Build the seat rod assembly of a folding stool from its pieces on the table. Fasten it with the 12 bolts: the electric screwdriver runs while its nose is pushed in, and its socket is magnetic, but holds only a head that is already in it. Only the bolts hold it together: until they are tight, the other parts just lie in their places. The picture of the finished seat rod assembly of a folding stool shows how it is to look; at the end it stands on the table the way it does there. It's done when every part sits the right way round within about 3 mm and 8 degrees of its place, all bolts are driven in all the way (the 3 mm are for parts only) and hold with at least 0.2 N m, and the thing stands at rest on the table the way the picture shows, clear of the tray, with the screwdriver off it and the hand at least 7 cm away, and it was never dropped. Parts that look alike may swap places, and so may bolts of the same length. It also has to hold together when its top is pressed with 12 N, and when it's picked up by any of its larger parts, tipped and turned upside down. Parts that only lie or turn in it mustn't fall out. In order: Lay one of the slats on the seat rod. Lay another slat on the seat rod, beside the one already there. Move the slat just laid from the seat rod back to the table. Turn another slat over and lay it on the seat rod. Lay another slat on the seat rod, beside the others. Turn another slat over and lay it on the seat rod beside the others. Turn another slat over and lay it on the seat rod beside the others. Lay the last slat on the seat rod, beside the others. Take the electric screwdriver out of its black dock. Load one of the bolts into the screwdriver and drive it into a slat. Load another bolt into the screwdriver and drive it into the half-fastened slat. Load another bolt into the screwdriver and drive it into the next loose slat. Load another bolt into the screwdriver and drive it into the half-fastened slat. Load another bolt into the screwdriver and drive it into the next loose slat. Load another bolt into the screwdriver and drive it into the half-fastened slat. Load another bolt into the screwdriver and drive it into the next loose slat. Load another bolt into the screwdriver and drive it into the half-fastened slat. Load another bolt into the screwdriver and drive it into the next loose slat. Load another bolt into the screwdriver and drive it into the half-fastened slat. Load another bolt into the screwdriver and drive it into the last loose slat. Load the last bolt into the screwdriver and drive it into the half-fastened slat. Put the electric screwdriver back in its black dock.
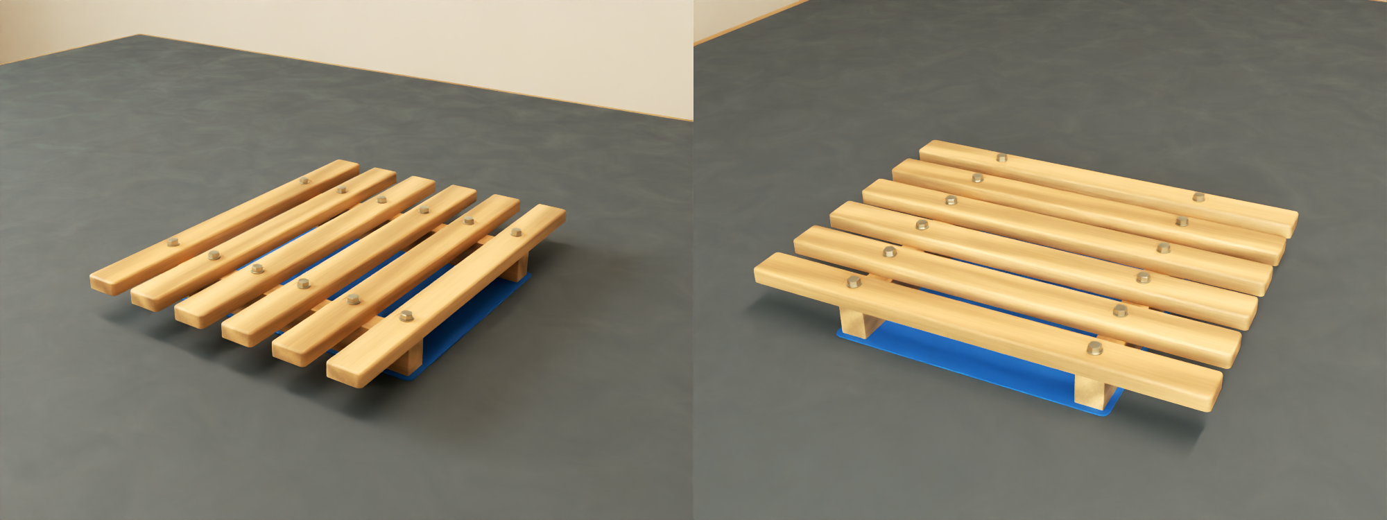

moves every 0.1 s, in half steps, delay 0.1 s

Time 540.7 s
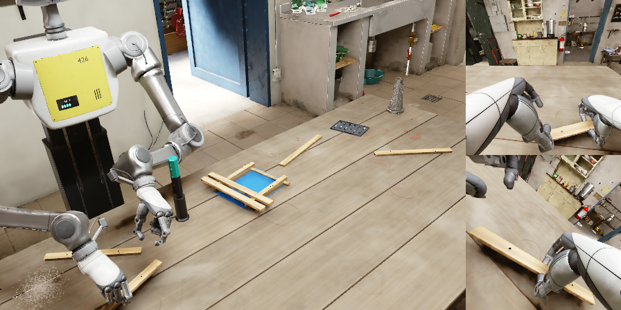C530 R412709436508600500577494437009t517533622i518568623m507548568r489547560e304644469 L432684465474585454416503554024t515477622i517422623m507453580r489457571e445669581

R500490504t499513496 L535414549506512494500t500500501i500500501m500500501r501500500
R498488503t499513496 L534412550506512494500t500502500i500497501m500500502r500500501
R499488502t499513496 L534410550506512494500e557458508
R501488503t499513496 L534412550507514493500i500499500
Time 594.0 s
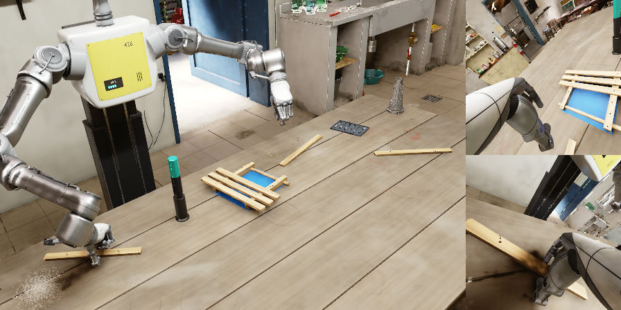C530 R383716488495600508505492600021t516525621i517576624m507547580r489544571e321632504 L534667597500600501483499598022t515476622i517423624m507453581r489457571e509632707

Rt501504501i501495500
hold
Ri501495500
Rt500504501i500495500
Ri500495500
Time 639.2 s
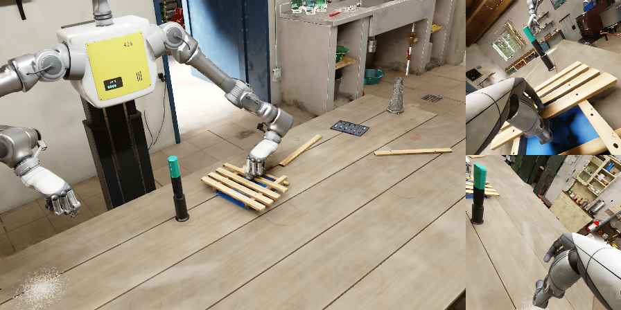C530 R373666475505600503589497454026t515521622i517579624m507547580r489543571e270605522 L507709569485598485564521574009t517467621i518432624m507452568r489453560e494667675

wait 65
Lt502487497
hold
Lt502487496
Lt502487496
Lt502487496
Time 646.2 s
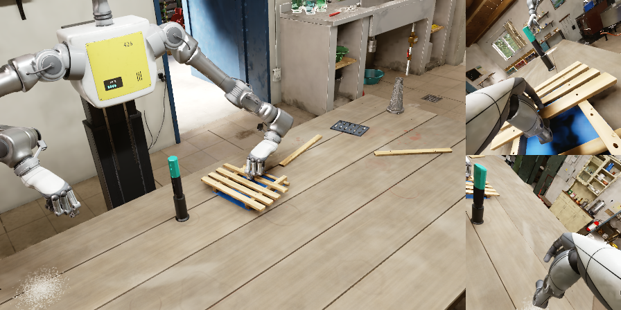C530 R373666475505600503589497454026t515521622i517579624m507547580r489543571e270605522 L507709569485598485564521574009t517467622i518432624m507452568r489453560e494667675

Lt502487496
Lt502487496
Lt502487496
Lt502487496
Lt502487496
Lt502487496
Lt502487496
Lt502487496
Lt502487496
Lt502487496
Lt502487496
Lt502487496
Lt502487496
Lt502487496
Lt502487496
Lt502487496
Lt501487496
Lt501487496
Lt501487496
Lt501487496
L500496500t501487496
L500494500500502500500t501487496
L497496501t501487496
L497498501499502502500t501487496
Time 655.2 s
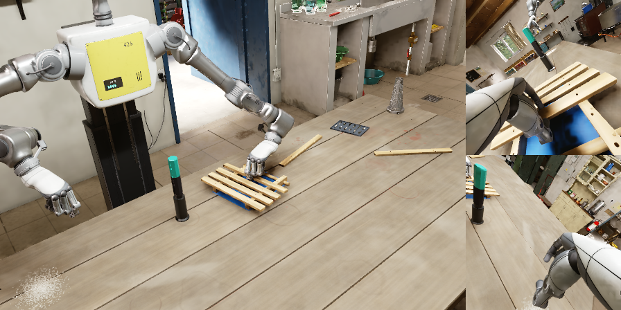C530 R373666475505600503589497454026t515521622i517579624m507547580r489543571e270605522 L507710569484598485565522573009t517467622i518432624m507452568r489453560e495667675

Lt500487496
Lt500487496
Lt500487496
Lt500487496
Lt500487496
Lt500487496
Lt500487496
Lt500487496
Lt500487496
Lt500487496
Lt500487496
Lt500487496
Lt500487496
Lt500487496i503514494
Lt500487496
Lt500487496
Lt500487496i502514494
Lt500487496
L499498502t500487496
Lt500487496
Lt500487496
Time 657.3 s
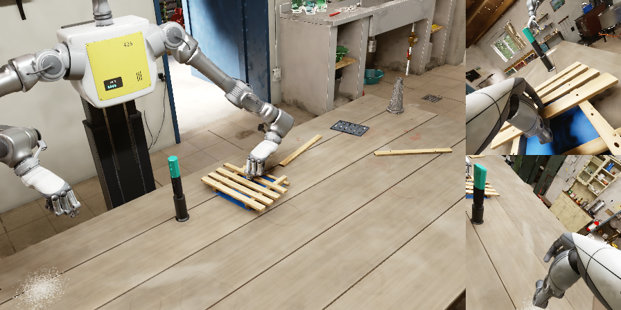C530 R373666475505600503589497454026t515521622i517579624m507547580r489543571e270605522 L507710569484598485564522573009t517467622i519432624m507452568r489453560e495667675

Lt500487496
Lt500487496
Lt500487496
Lt500487496
Lt500489496i502512495
Lt500495498i501505498
Lt500501500i500500501
Li500499500
Lt500501500
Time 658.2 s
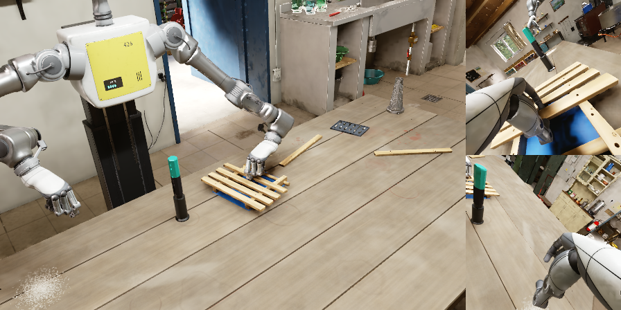C530 R373666475505600503589497454026t515521622i517579624m507547580r489543571e270605522 L507709569484598485565522573010t517468621i519431624m507452568r489453560e495667675

Li500499499
Lt500502500i500498499
Lt500503500i500497499
Lt500502500m500500501
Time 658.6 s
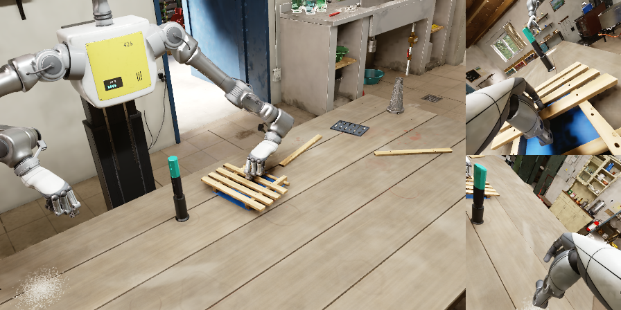C530 R373666475505600503589497454026t515521622i517579624m507547580r489543571e270605522 L507709569484598485565522573013t516469622i518429624m507452568r489453560e495667675

Li499499500m500501506r500502505
Lr500503507
Lm500500506r500503507
Lm500500506r500501506
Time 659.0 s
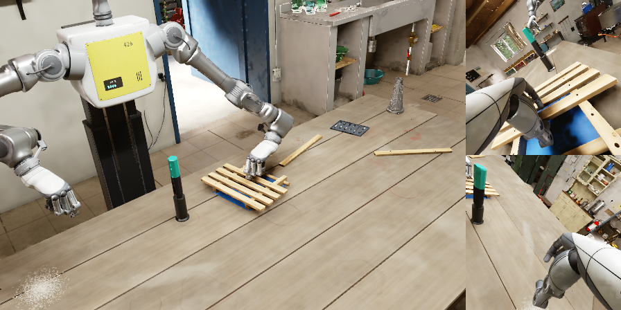C530 R373666475505600503589497454026t515521622i517579624m507547580r489543571e270605522 L507709569484598485565522573015t516471622i518427624m507453572r489455564e495667675

Lm500500506
L499496502t500500501r500500503
L499494502
L499492502m500500501
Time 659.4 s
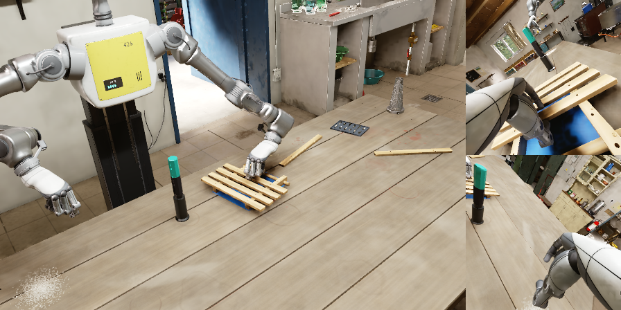C530 R373666475505600503589497454026t515521622i517579624m507547580r489543571e270605522 L507709569484598485565522573015t516471622i517427624m507453579r489456570e495667675

hold
hold
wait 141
L501496503
L501482503
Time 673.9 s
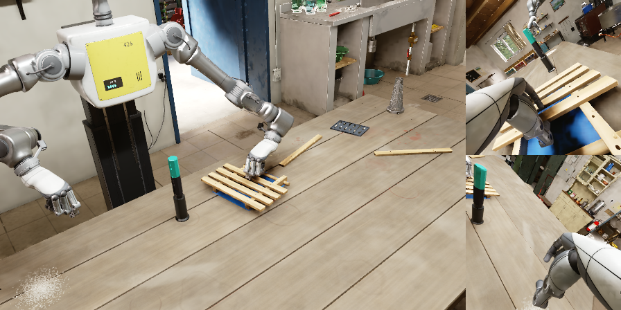C530 R373666475505600503589497454026t515521622i517579624m507547580r489543571e270605522 L506708569484598485565522573015t516471623i517427624m507453580r489457571e495666675

L502464504t500502500i500499500
L508440510503494499500t499505500i499495500
L517422518506486499500
L525430528507476497500
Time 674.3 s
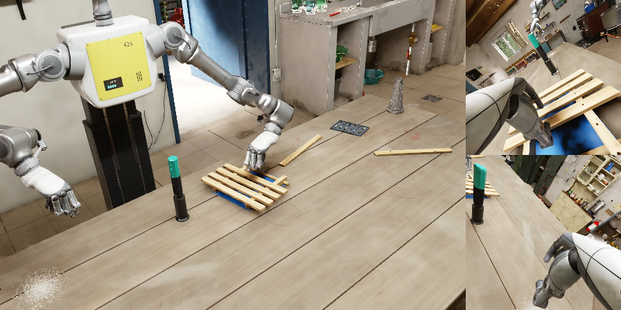C530 R374666475505600504589497454026t515521622i517579624m507547580r489543571e270605522 L508699570485598486562520576019t516474623i517424624m507453580r489457571e497664677

L531446534507468497500i500499500
L534456536507464497500e500492538
L536460537509464497500
L536460537509466497500
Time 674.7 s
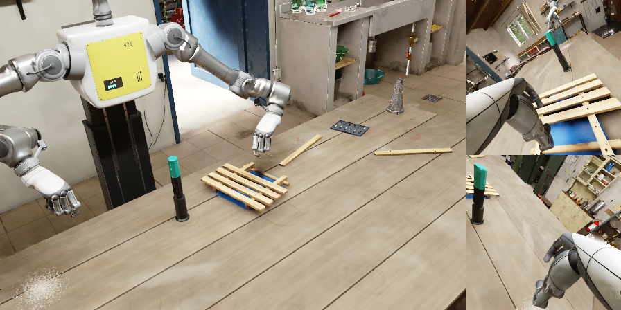C530 R373666475505600504589497454026t515521622i517579624m507547580r489543571e270605522 L514688577489599488546515588022t515476623i517422624m507453580r489457571e499660685

L535458534509466497500
L535458534509464497500
L535458534508464495500
L537458535508466495500
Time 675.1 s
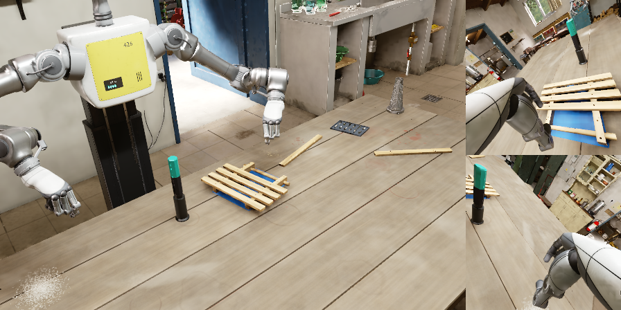C530 R374666475505600503589497454026t515521622i517579624m507547580r489543571e270605522 L524678586495600494517507598022t515476623i517422624m507453580r489457571e500657692

L535460534509466497500
L534460532509468497500e507486507
L529464528508470495500
L523472524507478497500
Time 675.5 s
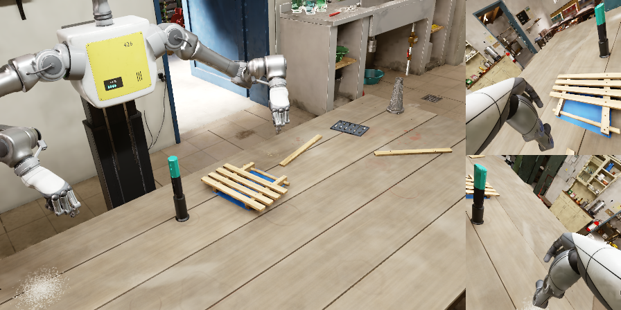C530 R374666475505600503589497454026t515521622i517579624m507547580r489543571e270605522 L532670594498600499492501600022t515476623i517422624m507453580r489457571e501653697

R499498502 L514482516506486499500
L507490507
L501496503501498498500
hold
